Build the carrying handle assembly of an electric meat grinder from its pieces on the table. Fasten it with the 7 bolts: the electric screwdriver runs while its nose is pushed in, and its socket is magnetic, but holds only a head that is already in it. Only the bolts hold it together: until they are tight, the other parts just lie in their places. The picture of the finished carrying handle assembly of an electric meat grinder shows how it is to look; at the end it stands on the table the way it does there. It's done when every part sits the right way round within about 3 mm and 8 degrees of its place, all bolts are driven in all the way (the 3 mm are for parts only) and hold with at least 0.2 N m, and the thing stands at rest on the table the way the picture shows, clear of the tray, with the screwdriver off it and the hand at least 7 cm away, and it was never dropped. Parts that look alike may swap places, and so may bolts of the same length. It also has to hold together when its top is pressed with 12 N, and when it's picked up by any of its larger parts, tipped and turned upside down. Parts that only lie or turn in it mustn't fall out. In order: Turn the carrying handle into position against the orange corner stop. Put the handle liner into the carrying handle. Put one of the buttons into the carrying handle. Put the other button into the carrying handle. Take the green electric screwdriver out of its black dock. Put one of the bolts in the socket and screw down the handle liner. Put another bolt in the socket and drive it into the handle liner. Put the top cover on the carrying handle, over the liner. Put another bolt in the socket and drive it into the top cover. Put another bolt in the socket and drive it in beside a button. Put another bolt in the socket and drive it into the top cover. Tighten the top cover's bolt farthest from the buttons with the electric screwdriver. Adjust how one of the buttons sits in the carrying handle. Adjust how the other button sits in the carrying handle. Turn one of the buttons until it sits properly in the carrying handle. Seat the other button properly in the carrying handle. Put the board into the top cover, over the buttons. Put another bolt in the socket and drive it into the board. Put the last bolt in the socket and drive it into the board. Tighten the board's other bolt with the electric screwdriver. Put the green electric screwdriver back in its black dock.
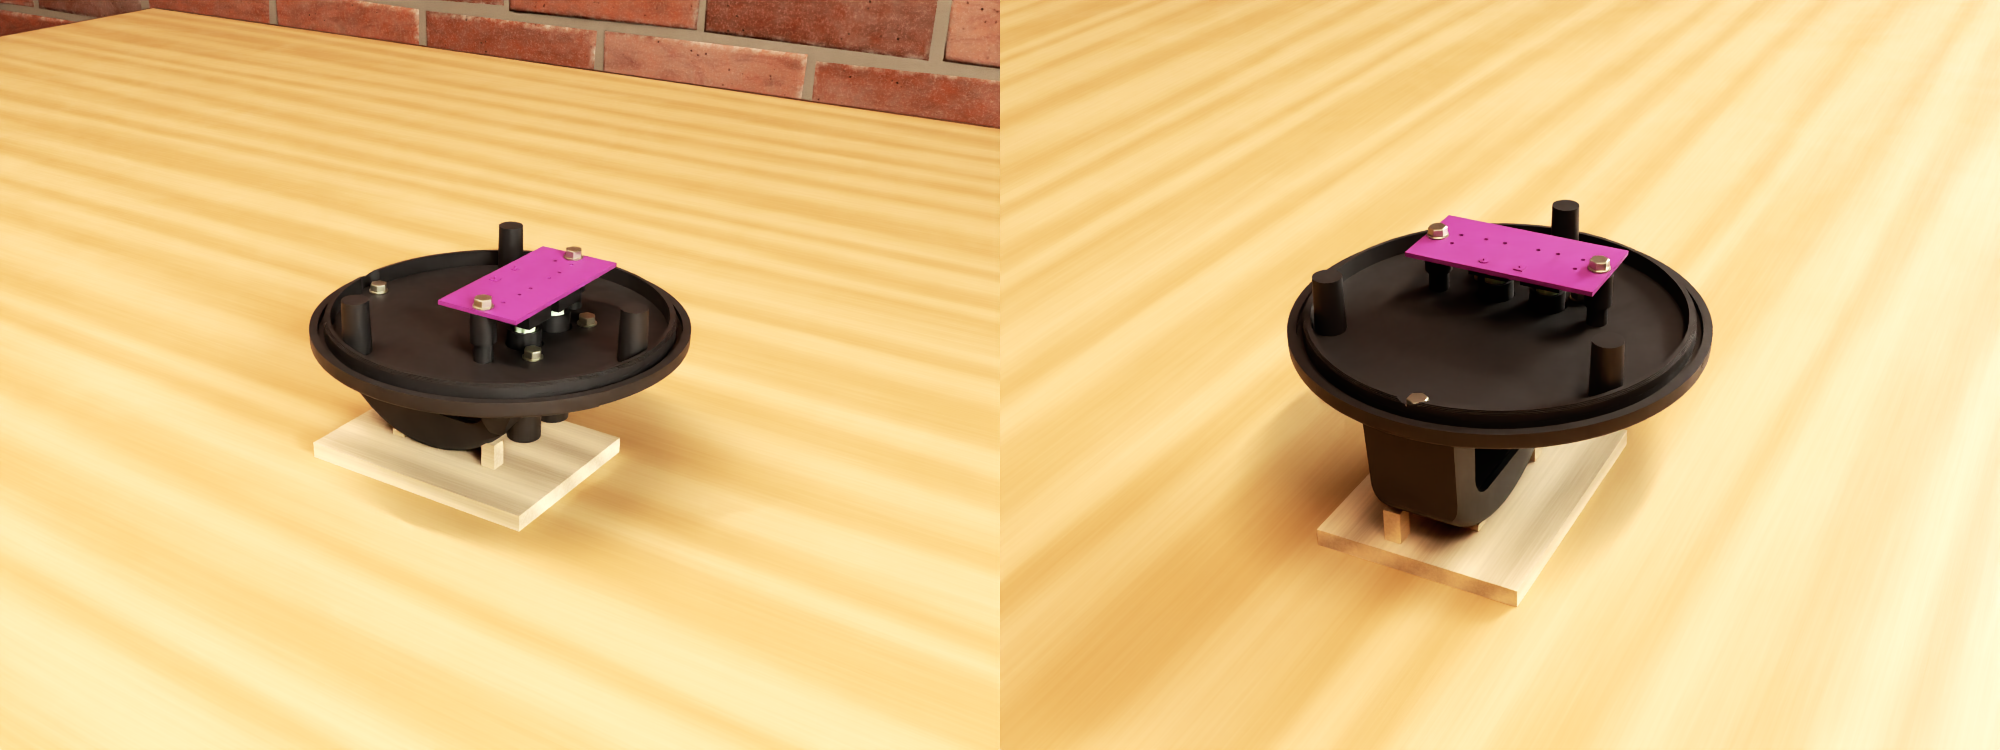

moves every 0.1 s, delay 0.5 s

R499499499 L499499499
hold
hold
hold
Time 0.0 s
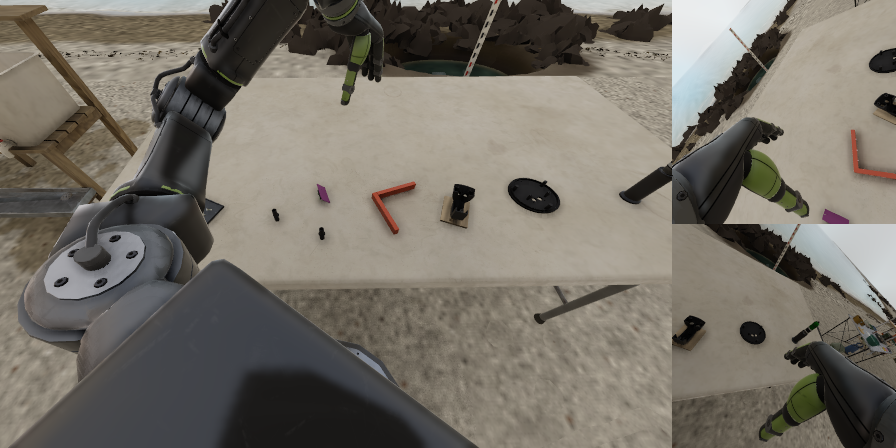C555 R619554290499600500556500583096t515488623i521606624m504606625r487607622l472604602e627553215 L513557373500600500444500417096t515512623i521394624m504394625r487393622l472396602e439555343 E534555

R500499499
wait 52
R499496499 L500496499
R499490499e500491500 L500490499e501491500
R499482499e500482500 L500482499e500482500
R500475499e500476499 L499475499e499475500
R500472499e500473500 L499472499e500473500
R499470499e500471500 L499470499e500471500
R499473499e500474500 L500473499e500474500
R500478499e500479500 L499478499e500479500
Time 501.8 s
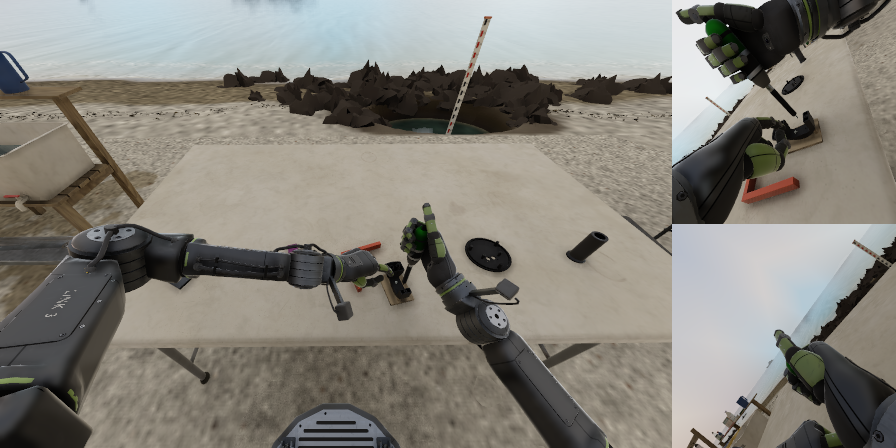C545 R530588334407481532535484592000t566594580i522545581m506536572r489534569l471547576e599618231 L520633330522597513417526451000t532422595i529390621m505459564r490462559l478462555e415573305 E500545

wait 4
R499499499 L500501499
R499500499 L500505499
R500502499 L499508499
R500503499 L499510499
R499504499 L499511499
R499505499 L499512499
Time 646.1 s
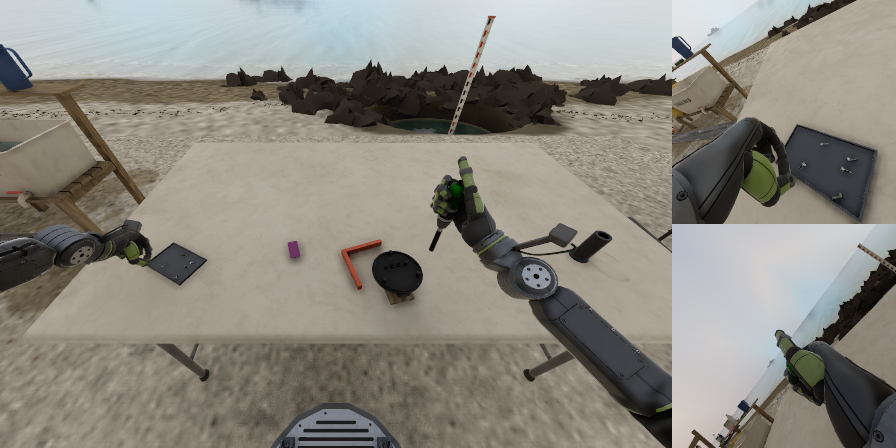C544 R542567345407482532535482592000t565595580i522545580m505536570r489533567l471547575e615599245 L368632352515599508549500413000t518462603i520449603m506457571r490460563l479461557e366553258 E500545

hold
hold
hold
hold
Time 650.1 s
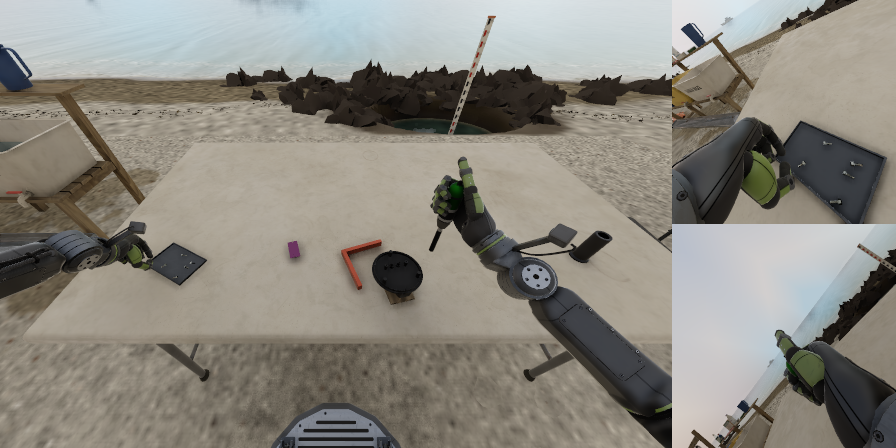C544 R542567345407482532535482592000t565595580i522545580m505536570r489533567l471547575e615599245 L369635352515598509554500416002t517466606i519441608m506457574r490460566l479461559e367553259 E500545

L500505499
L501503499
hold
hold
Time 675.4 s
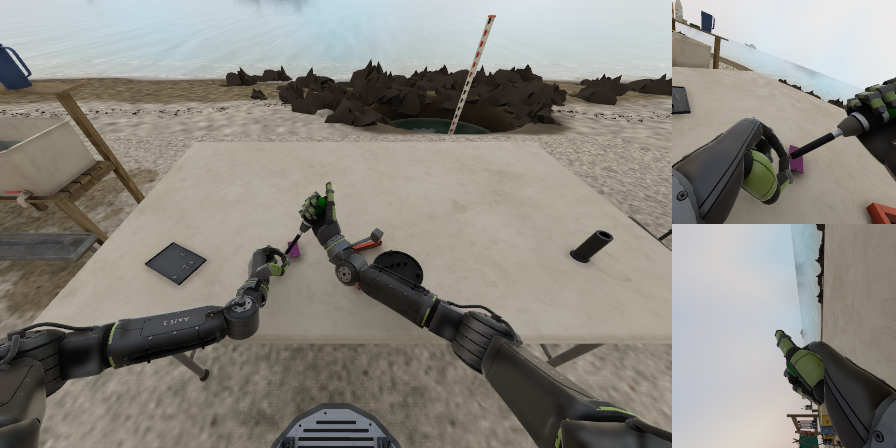C544 R477589370432429518500524597000t565595580i522545580m505536570r489533567l471547575e564609289 L462632354556552565568515429000t518459606i519446607m507455563r490457556l478458551e387592274 E500545

hold
R501498499
hold
hold
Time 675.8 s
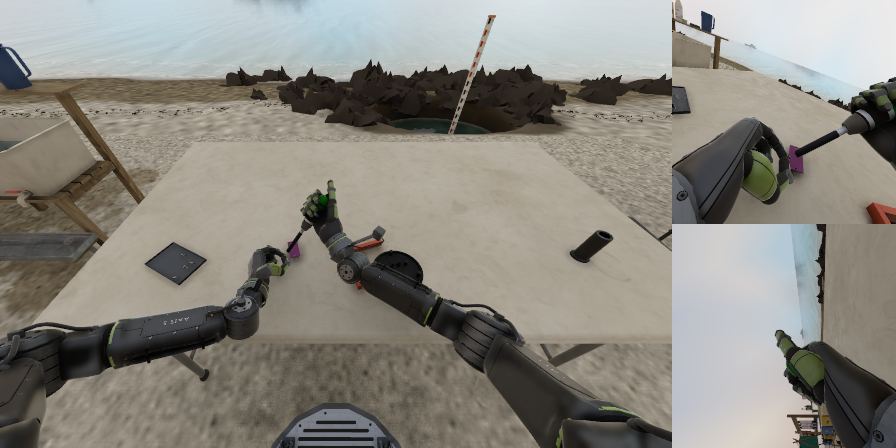C544 R479587370432429517500524597000t565595580i522545580m505536570r489533567l471547575e565608289 L462632354556552565568515429000t518459606i519446607m507455563r490457556l478458551e387592274 E500545

hold
hold
hold
hold
hold
Lt500496498
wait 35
Lt499496498
hold
hold
hold
hold
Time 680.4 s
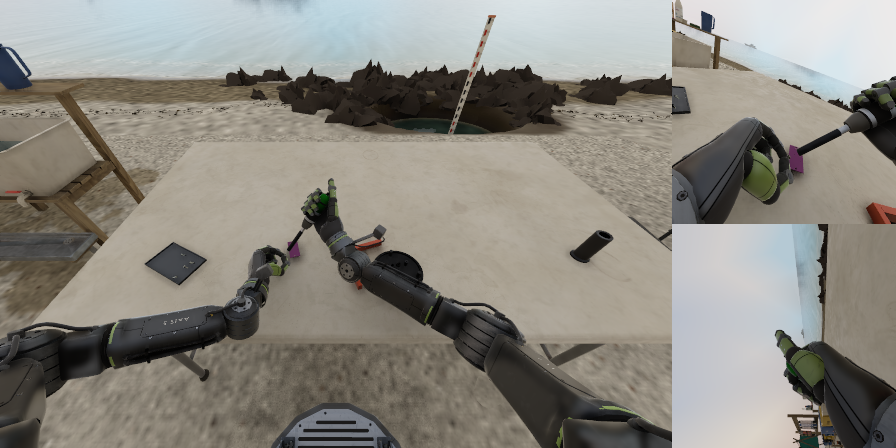C544 R479587371432429517500524597000t565595580i522545580m505536570r489533567l471547575e565608289 L462632354556552565568515429000t518459606i519446607m507455563r490457556l478458551e387592274 E500545

hold
hold
hold
Li501506496
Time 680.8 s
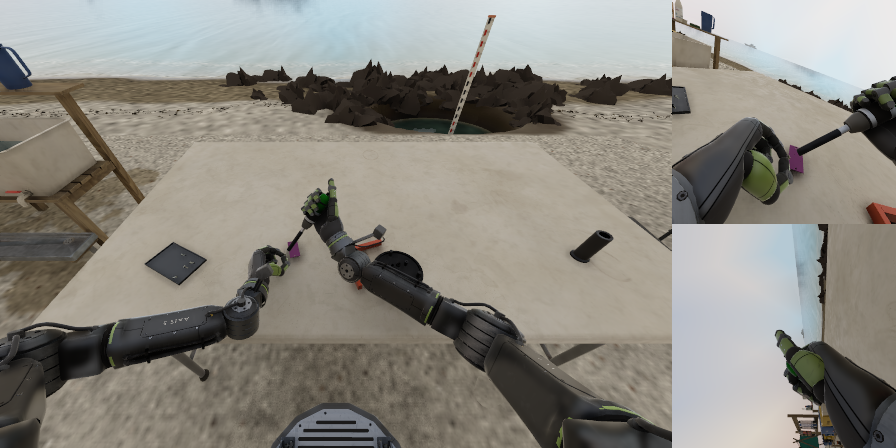C544 R479587371432429517500524597000t565595580i522545580m505536570r489533567l471547575e565608289 L462632354556552565568515429000t518459606i519446607m507455563r490457556l478458551e387592274 E500545

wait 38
R499499499
R498500499
R497501498
R498502498
R498502498
R499501499
R499500498
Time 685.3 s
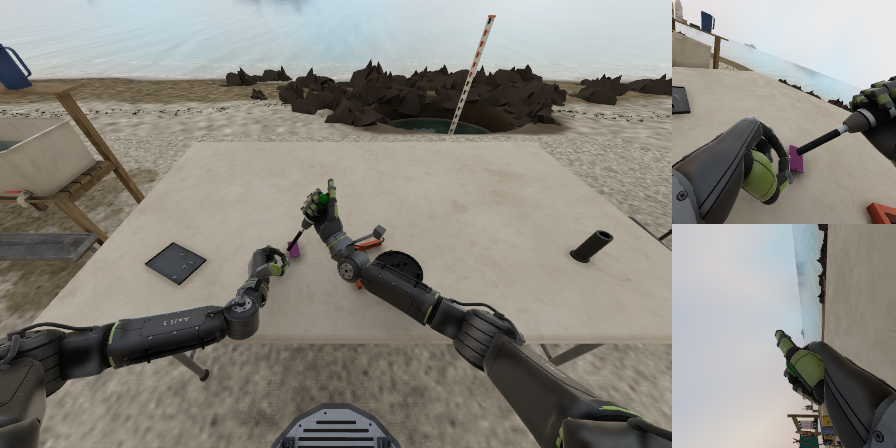C544 R478588371432429517500524597000t565595580i522545580m505536570r489533567l471547575e565608290 L462632354556552565568515429000t518459606i519446607m507455563r490457556l478458551e387592274 E500545

R499500498
R499500498
R499499498
R501499497
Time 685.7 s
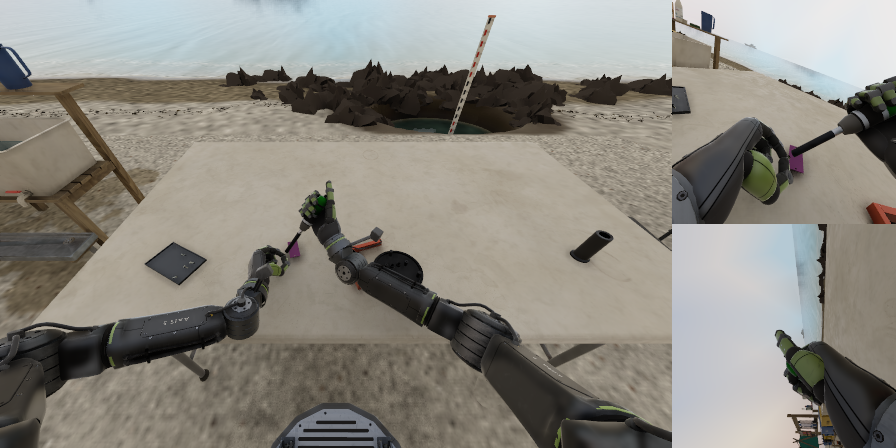C544 R477589370432429517500524597000t565595580i522545580m505536570r489533567l471547575e564609289 L462632354556552565568515429000t518459606i519446607m507455563r490457556l478458551e387592274 E500545

R503499496
R502498497
R499497500
R499498500
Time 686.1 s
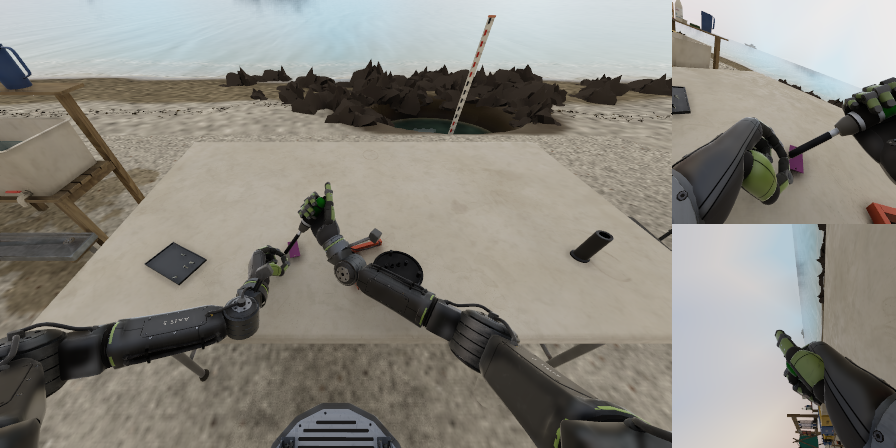C544 R476590370432429517500523597000t565595580i522545580m505536570r489533567l471547575e563609289 L462632354556552565568515429000t518459606i519446607m507455563r490457556l478458551e387592274 E500545

R501499498
R501498498
R500497500
R500498499
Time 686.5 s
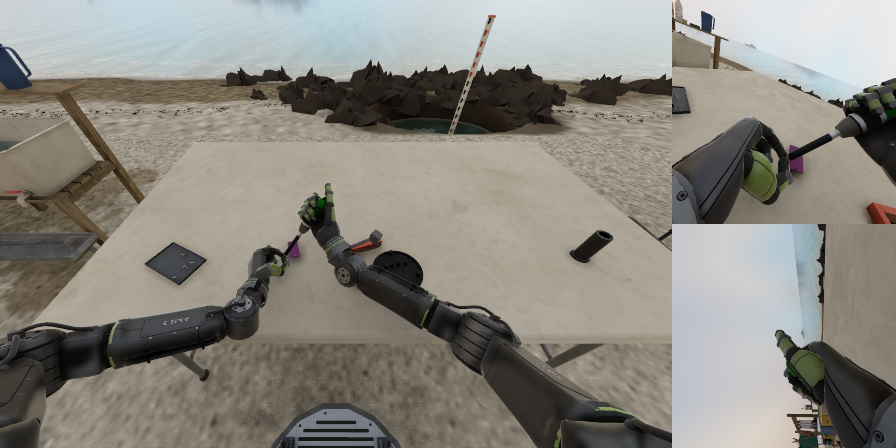C544 R476590369432429517500524597000t565595580i522545580m505536570r489533567l471547575e563609289 L462632354556552565568515429000t517459606i519446607m507455563r490457556l478458551e387592274 E500545

R502498497
R501498498
R499498500
R500498498
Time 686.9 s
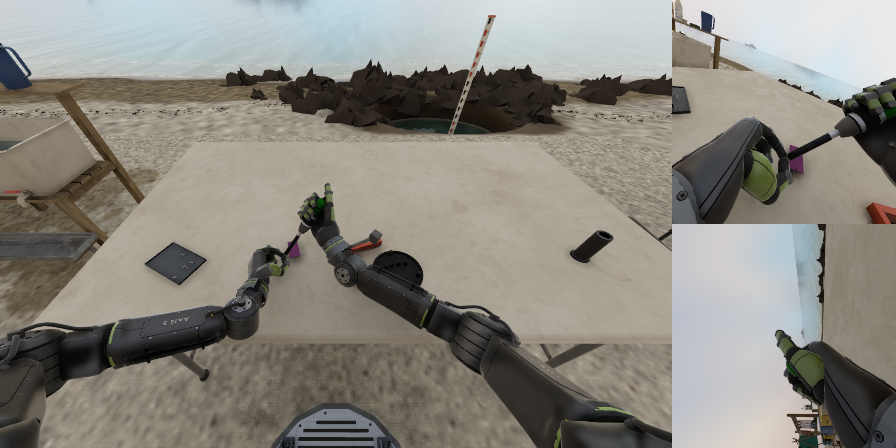C544 R476590369432429517500523597000t565595580i522545580m505536570r489533567l471547575e563609289 L462632354556552565568515429000t517459606i519446607m507455563r490457556l478458551e387592274 E500545

R501499496
R501499498
R499498500
R500498499 Lt501495497
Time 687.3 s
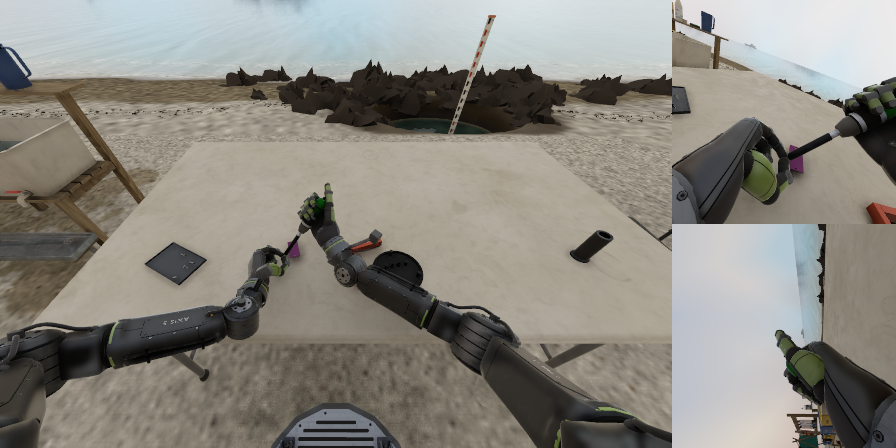C544 R476589369432429517500523597000t565595580i522545580m505536570r489533567l471547575e563609289 L462632354556552565568515429000t517459606i519446607m507455563r490457556l478458551e387592274 E500545

R502499497
hold
Lt501495498
R501499498
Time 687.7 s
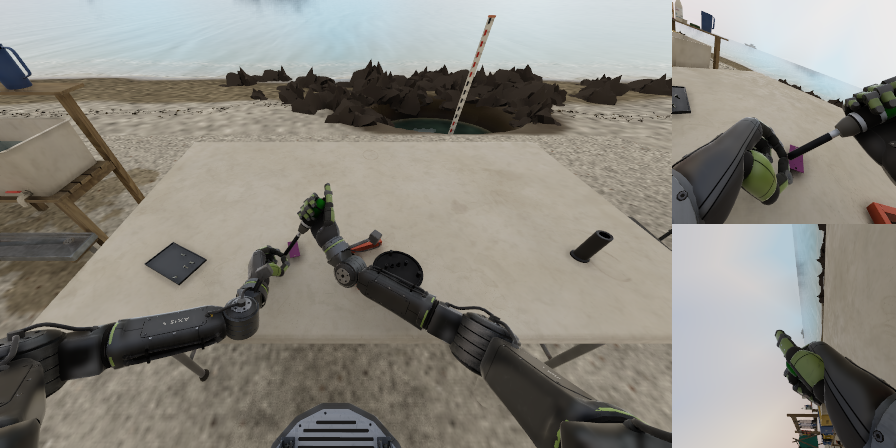C544 R476589369432429517500523597000t565595580i522545580m505536570r489533567l471547575e563609289 L462632354556552565568515429000t517459606i519446607m507455563r490457556l478458551e387592274 E500545

hold
hold
hold
hold
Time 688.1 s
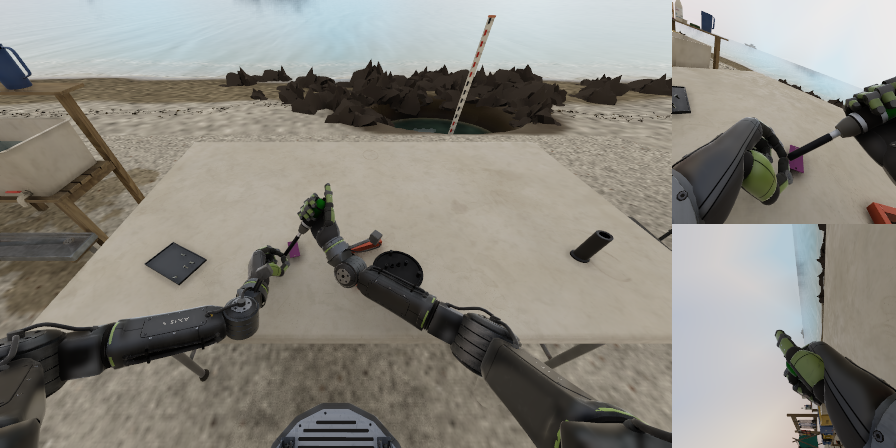C544 R476589368432429517500523597000t565595580i522545580m505536570r489533567l471547575e564610288 L462632354556552565568515429000t517459606i519446607m507455563r490457556l478458551e387592274 E500545

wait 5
R500498499
R499499500
R499499501
R499499502
hold
hold
hold
hold
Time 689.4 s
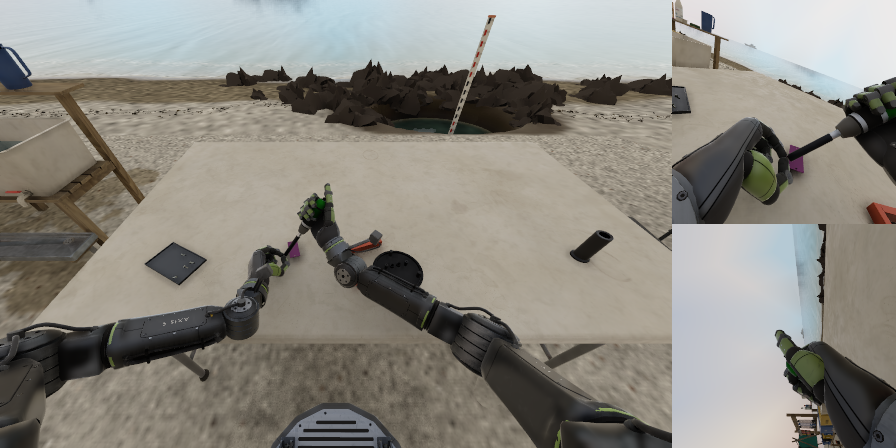C544 R476590369432429517500523597000t565595580i522545580m505536570r489533567l471547575e563609288 L462632354556552565568515429000t517459606i519446607m507455563r490457556l478458551e387592274 E500545

hold
hold
R500499499
hold
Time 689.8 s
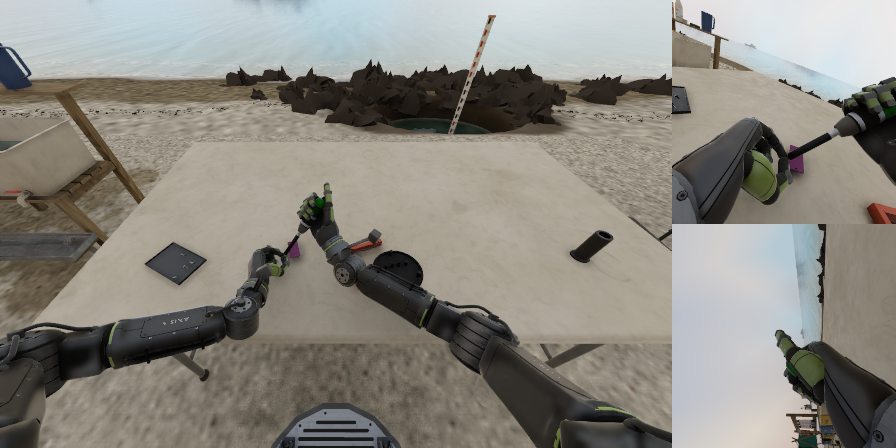C544 R476590369431429517500523597000t565595580i522545580m505536570r489533567l471547575e563609289 L462632354556552565568515429000t517459606i519446607m507455563r490457556l478458551e387592274 E500545

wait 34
Li501506497
R501499498
R502499498 Lt502495497
R501499499 Li501506496
hold
R501498499
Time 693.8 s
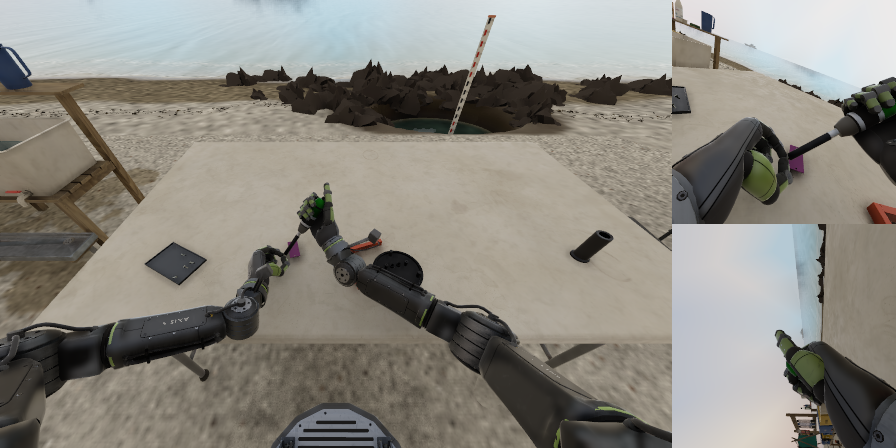C544 R476590369431429517500524597000t565595580i522545580m505536570r489533567l471547575e563609289 L462632354556552565568515429000t517459606i519446607m507455563r490457556l478458551e387592274 E500545

hold
R501498500
hold
hold
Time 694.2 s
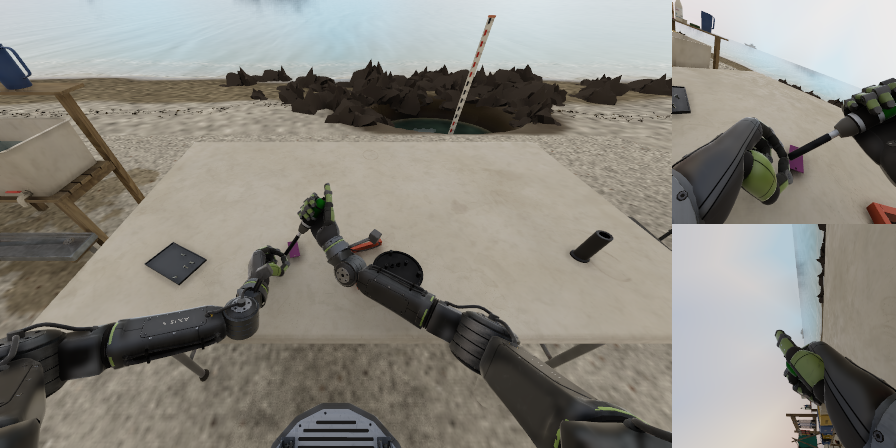C544 R476590369432429517500523597000t565595580i522545580m505536570r489533567l471547575e563609289 L462632354556552565568515429000t517459606i519447608m507455563r490457556l478458551e387592274 E500545

R501499499
hold
R500499500
hold
R501499499
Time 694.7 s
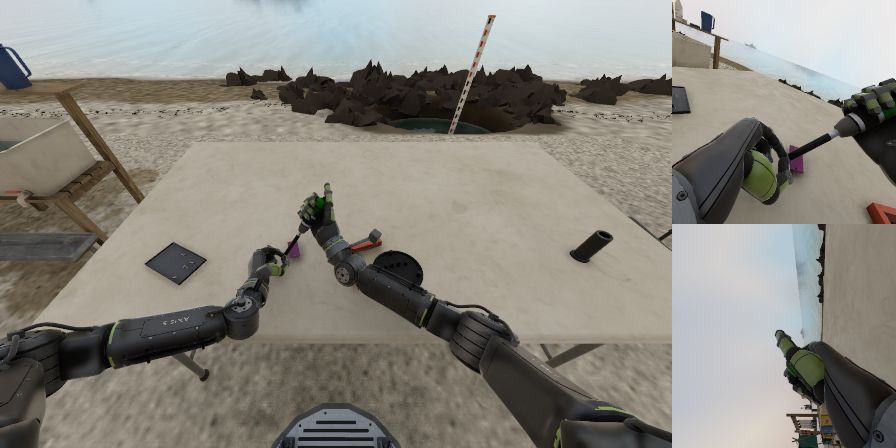C544 R476590370432429517500524597000t565595580i522545580m505536570r489533567l471547575e563609289 L462632354556552565568515429000t518459606i519447607m507455563r490457556l478458551e387592274 E500545

hold
hold
hold
hold
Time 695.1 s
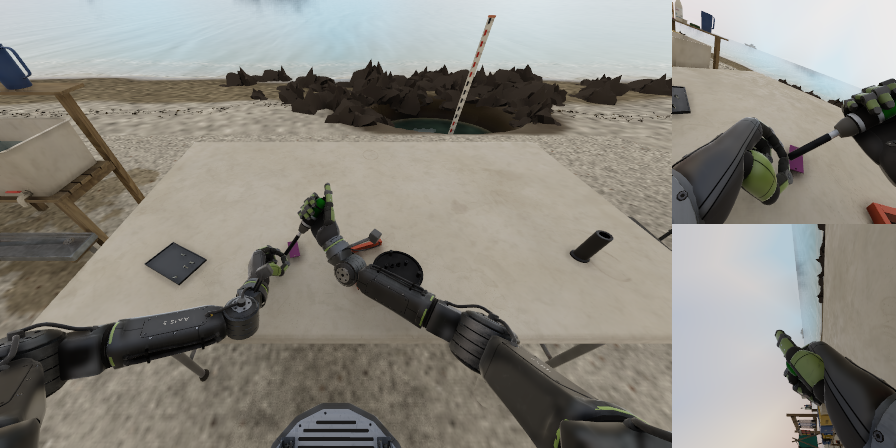C544 R476590370432429517499524597000t565595580i522545580m505536570r489533567l471547575e563609289 L462632354556552565568515429000t518459606i519447607m507455563r490457556l478458551e387592274 E500545

R501498499500501500500
hold
hold
hold
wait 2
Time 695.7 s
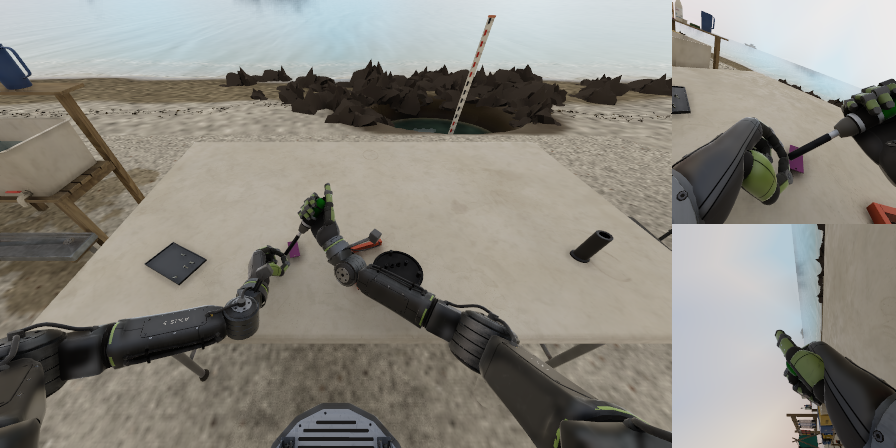C544 R476590370432429517500524597000t565595580i522545580m505536570r489533567l471547575e563609289 L462632354556552565568515429000t518459606i519447607m507455563r490457556l478458551e387592274 E500545

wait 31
R500498498
hold
R499497497
hold
hold
hold
hold
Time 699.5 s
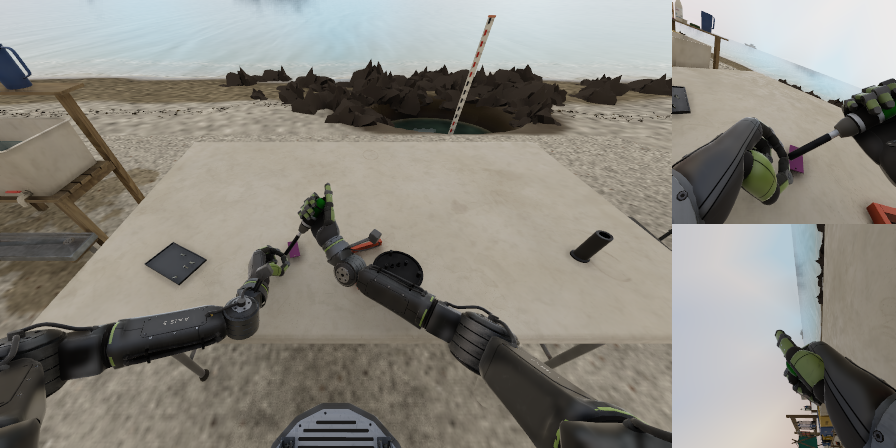C544 R476590370432429518500524597000t565595580i522545580m505536570r489533567l471547575e563609289 L462632354556552565568515429000t518459606i519447607m507455563r490457556l478458551e387592274 E500545

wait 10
R500498498
hold
R499499497
R498500497
R498501496 Lt502495498
R498502496
R497502496
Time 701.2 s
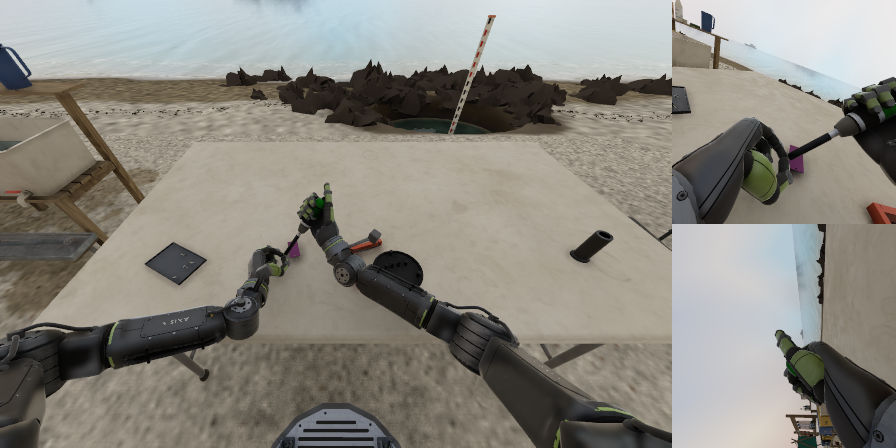C544 R476590369431429517500524597000t565595580i522545580m505536570r489533567l471547575e563610288 L462632354556552565568515429000t518459606i519447607m507455563r490457556l478458551e387592274 E500545

R497502496
R497503496
hold
R498502497
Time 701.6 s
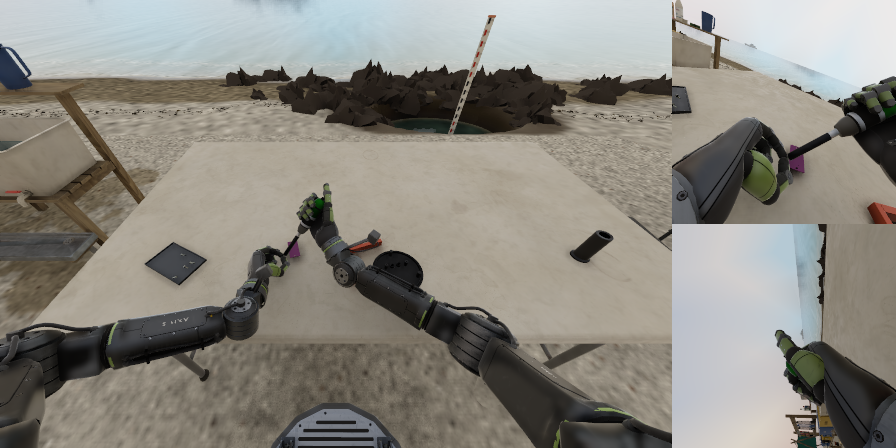C544 R475590369431430517501523597000t565595580i522545580m505536570r489533567l471547575e563610288 L462632354556552565568515429000t518459606i519447607m507455563r490457556l478458551e387592274 E500545

R498502497
R498502497
hold
hold
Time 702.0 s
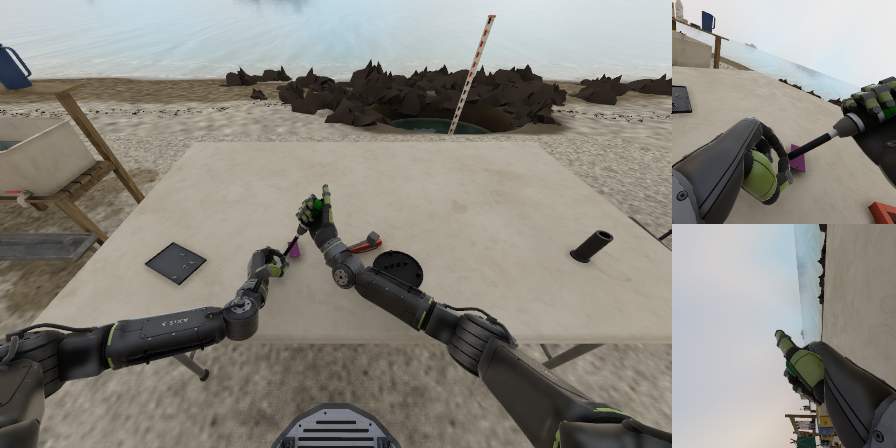C544 R475591368431430517501523597000t565595580i522545580m505536570r489533567l471547575e562610288 L462633354556552565569515429000t517459606i519447607m507455563r490457556l478458551e387592274 E500545

R500500499
R502500500
R503499501
R504498501
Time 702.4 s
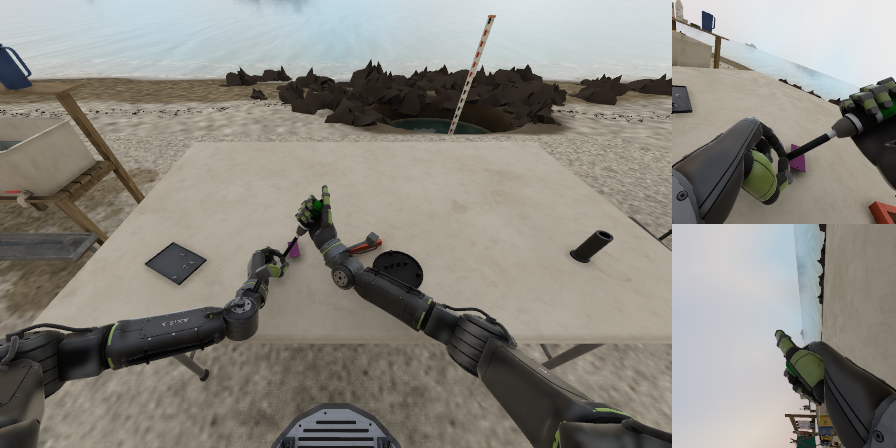C544 R474591368431430517501523597000t565595580i522545580m505536570r489533567l471547575e562610288 L462633354556552565568515429000t517459606i519446608m507455563r490457556l478458551e387592274 E500545

R503497501
R503497500 L502497500500500500500
R503496500
hold
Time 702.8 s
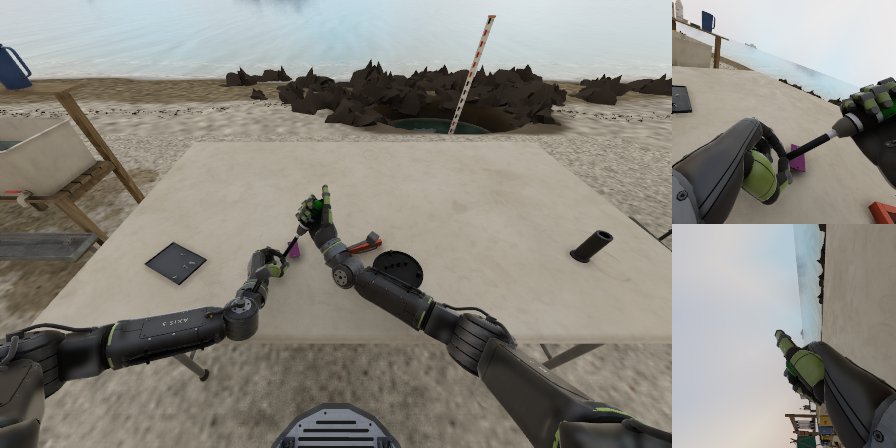C544 R475591368431430517500523597000t565595580i522545580m505536570r489533567l471547575e562610288 L462633354556552565568515429000t517459606i519446608m507455563r490457556l478458551e387592274 E500545

R502497500 L500499499
hold
hold
hold
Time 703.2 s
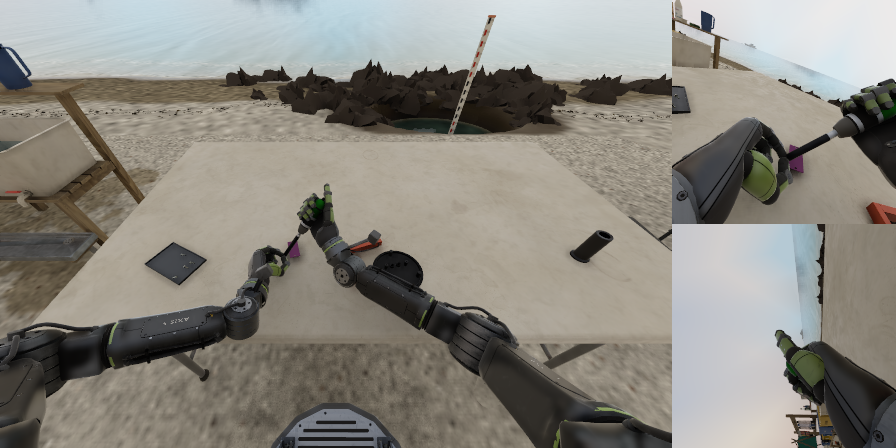C544 R476590369432429518500524597000t565595580i522545580m505536570r489533567l471547575e563610288 L462632354556552565568515429000t517459606i519446608m507455563r490457556l478458551e387592274 E500545

hold
hold
hold
hold
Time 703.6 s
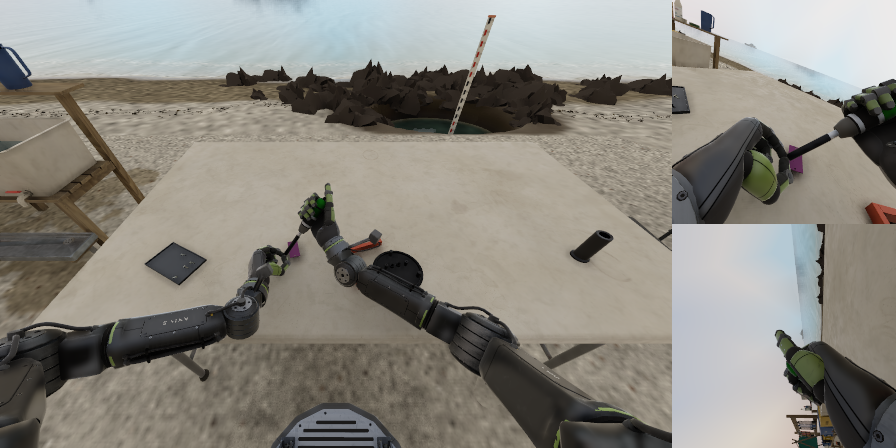C544 R476590369432429518500524597000t565595580i522545580m505536570r489533567l471547575e563610288 L462632354556552565568515428000t518459606i519446608m507455563r490457556l478458551e387592274 E500545

R501497499
R501496500
hold
hold
Lt499496498
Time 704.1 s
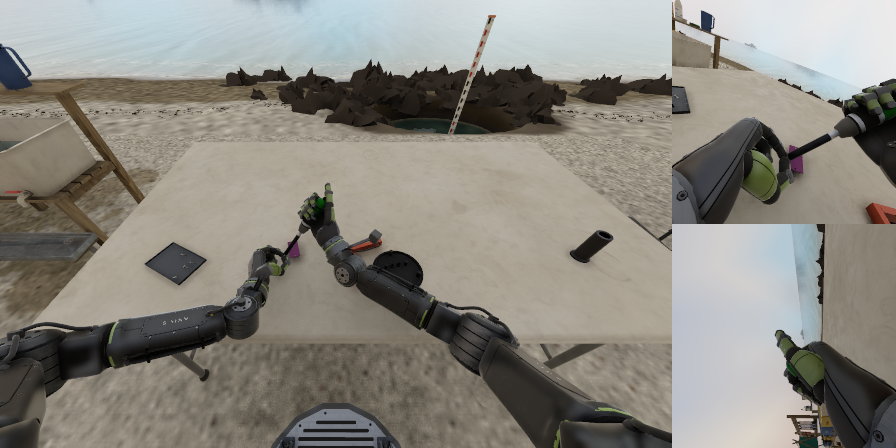C544 R476590369432429518500524597000t565595580i522545580m505536570r489533567l471547575e563610288 L462632354556552564568515429000t519459606i519447608m507455563r490457556l478458551e387592274 E500545

hold
hold
hold
hold
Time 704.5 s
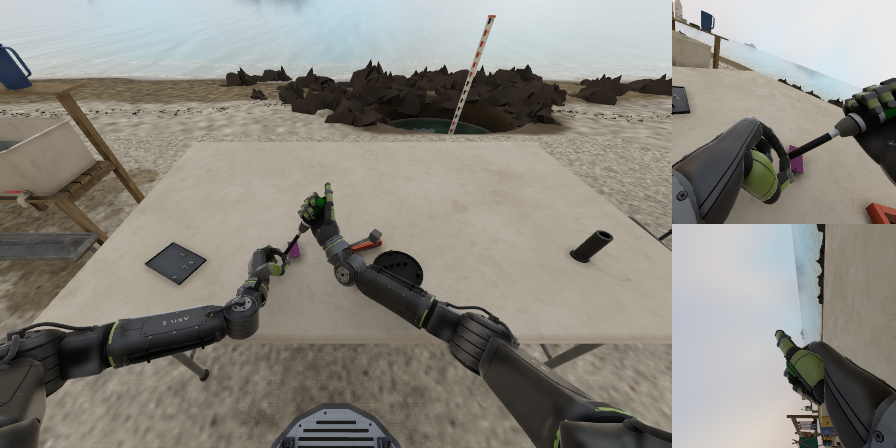C544 R476590370432429518500524597000t565595580i522545580m505536570r489533567l471547575e563609288 L462632354556552564568515429000t520459606i519447607m507455563r490457556l478458551e387592274 E500545

hold
hold
hold
hold
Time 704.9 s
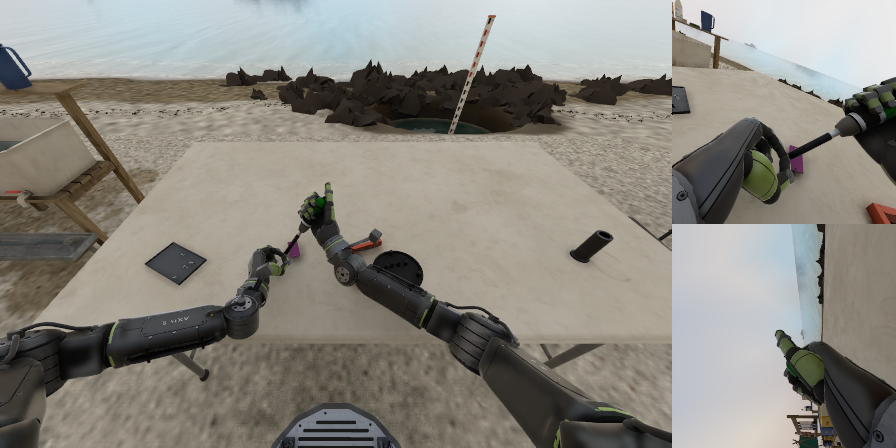C544 R476589370432429518500524597000t565595580i522545580m505536570r489533567l471547575e563609288 L462632354556552564568515429000t519459606i519447607m507455563r490457556l478458551e387592274 E500545

hold
hold
Lt499496498
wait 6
Lt499496498
hold
hold
Li502506495
hold
hold
R501498499
hold
hold
hold
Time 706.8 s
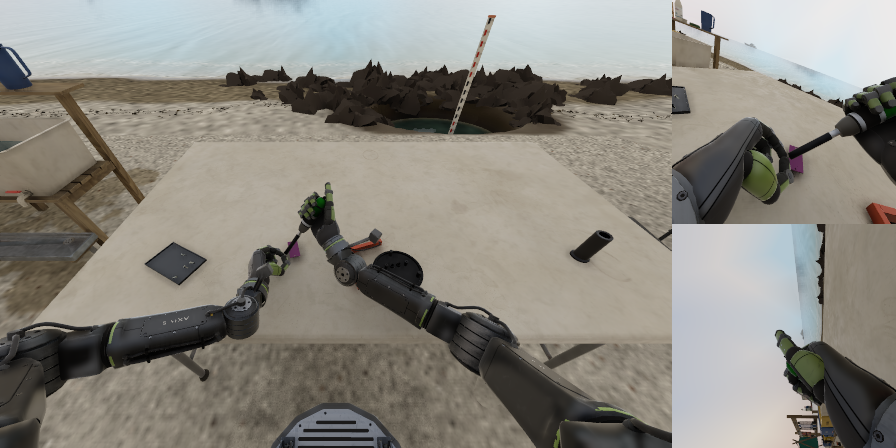C544 R476589370432429518500524597000t565595580i522545580m505536570r489533567l471547575e563609288 L462632354556552564568515429000t519459606i520446607m507455563r490457556l478458551e387592274 E500545

hold
hold
hold
hold
hold
